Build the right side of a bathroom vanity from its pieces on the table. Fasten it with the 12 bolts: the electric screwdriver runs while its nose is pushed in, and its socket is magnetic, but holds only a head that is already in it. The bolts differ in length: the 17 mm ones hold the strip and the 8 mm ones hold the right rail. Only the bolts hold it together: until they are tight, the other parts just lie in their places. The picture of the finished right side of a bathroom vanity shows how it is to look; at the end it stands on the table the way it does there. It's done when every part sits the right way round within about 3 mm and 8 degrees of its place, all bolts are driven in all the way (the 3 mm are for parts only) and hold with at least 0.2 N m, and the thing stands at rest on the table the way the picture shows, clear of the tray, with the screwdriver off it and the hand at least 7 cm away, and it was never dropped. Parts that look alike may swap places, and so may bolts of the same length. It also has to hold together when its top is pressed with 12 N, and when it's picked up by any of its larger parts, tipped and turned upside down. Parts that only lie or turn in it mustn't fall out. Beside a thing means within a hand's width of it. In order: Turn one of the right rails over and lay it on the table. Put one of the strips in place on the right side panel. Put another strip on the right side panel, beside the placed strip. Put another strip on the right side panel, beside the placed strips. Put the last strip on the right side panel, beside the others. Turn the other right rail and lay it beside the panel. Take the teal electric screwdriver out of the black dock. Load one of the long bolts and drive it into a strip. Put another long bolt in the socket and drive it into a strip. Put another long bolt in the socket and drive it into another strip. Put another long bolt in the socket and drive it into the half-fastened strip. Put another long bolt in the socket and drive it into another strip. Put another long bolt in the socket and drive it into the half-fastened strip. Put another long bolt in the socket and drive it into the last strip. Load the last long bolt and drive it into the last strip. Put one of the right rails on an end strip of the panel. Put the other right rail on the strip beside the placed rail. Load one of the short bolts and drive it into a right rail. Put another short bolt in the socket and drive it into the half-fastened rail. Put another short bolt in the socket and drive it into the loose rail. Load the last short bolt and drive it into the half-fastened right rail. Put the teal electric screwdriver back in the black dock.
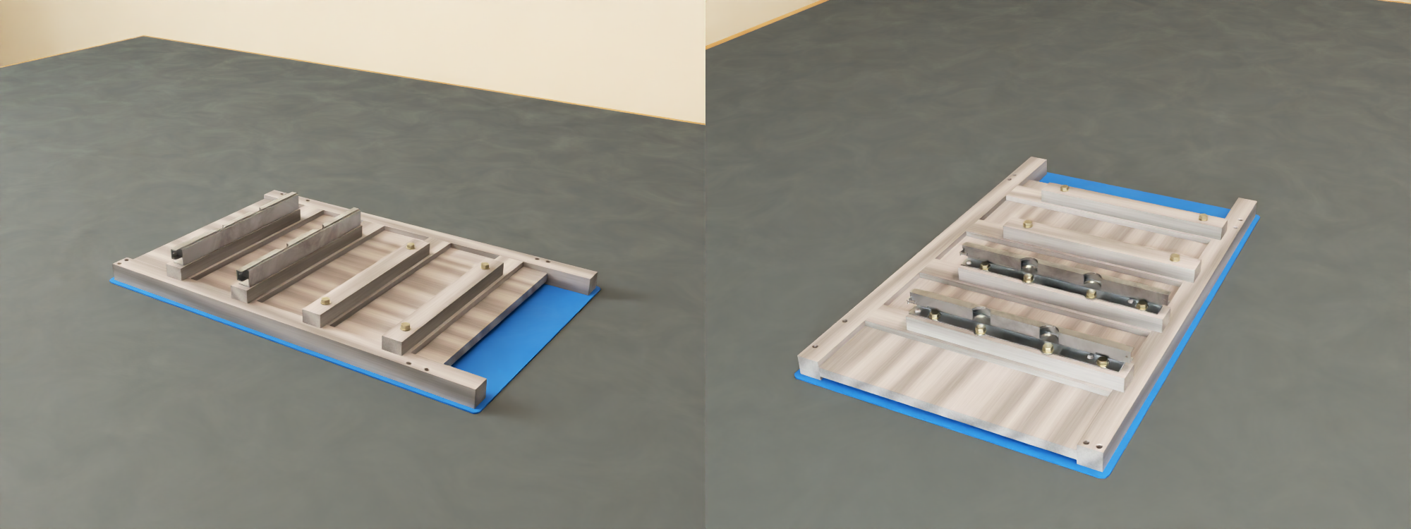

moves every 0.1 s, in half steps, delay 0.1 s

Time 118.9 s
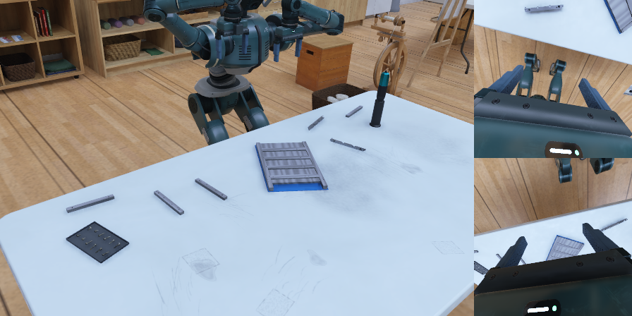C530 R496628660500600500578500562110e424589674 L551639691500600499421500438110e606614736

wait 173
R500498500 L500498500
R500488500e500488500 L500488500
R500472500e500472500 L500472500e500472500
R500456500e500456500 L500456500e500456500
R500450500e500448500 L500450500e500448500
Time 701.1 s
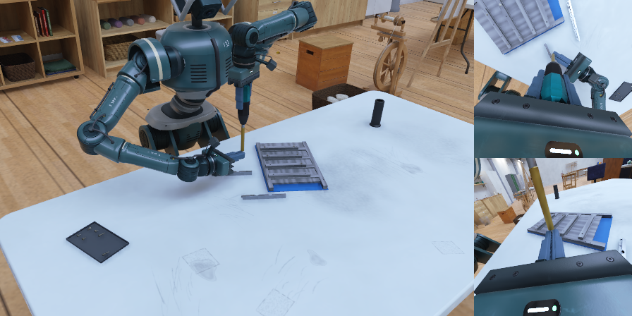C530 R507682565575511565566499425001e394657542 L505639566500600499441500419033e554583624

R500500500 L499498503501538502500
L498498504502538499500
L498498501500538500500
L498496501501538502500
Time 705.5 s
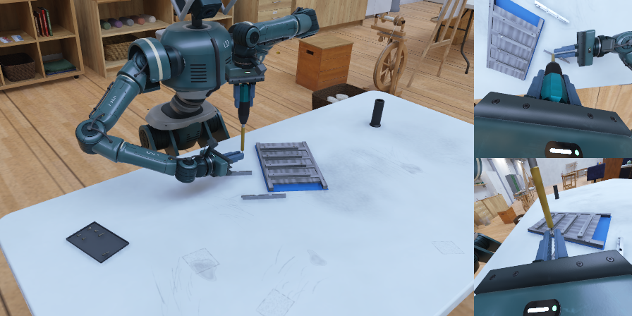C530 R505682563575511565566500424008e393656542 L506638566500600499405500470033e557588622

R466498474509504523500 L519502512
R465500472511504530500 L540514520e533502527
R465500472514506536500 L564528532
R466500471514508536500 L579534539
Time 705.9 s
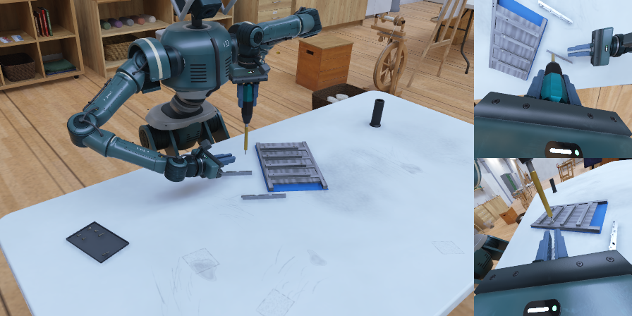C530 R498682558574519564562515423008e388649542 L510640569500600499405500470033e560588625

R465502472514510536500 L583534541
R462500472514510536500 L571530537
R462500472513510534500 L550526528
R461498470513512534500 L530524519e519508524
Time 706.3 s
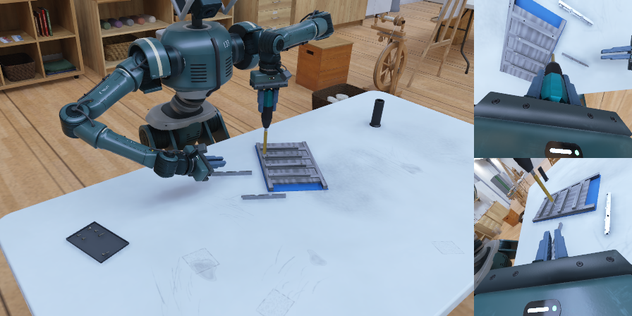C530 R490682551572532562550538422008e383642542 L527647577500600499405500470033e573593636

R461500470513514534500 L515522510
R463500469513514534500 L505518504
R464502468513516534500 L501518502
R463502469512516535500 L500512500
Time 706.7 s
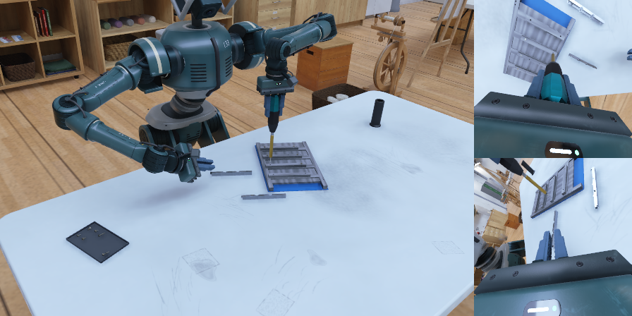C530 R481681544568545558527558423008e378635543 L531653580500600499405500470033e576595640

R461500470511516533500
R461500470510518532500 L500500500
R461500470510520532500
R462502472511520533500
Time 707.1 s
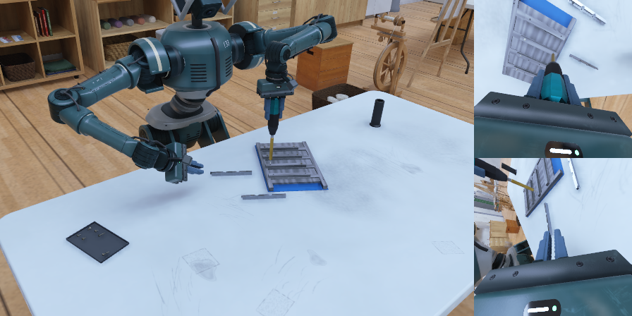C530 R474682538563555554505567426008e376632544 L531654580500600500405500470033e576596639

R462504472510522532500
R462504472510522532500
R462504472509522530500
R464504471509524530500
